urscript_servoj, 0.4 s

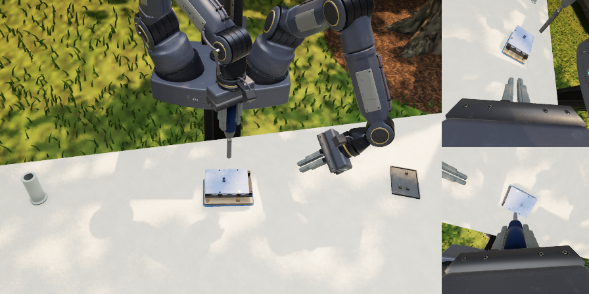R joints -38 42 -2 88 -16 64 10, 436 42 240, -1 0 -100, 57 -82 0, 32. L joints 7 51 -35 92 52 75 53, 447 249 100, -3 -76 -65, -89 -28 37, 7. Torso joints 528. Base. Camera 1233 56 920, -72 -3 -69, -5 100 0
servoj([-0.6611, 0.7292, -0.0340, 1.5318, -0.2851, 1.1122, 0.1816]) # right
rq_move(180) # right
servoj([0.1168, 0.8933, -0.6169, 1.6034, 0.9022, 1.3135, 0.9317]) # left
rq_move(238) # left
set_torso([0.528])
set_base([0.000, 0.000, 0.0000])

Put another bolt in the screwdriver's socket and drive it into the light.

servoj([-0.6614, 0.7282, -0.0336, 1.5291, -0.2844, 1.1157, 0.1812]) # right
rq_move(255) # right
servoj([0.1036, 0.8881, -0.8356, 1.5123, 0.7954, 1.3168, 1.2484]) # left
rq_move(235) # left
set_base([0.000, 0.000, 0.0001])
